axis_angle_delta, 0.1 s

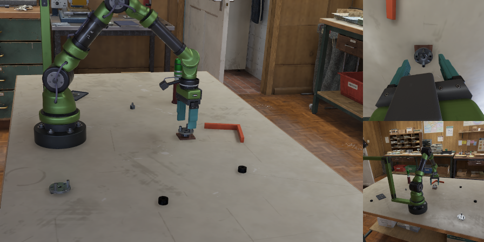R 425 -45 60, 0 0 -100, 17 -99 0, 76. Camera -49 -1558 633, 27 90 -34, 96 -27 5

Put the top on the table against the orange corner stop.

position: 0.0 -0.1 -1.4
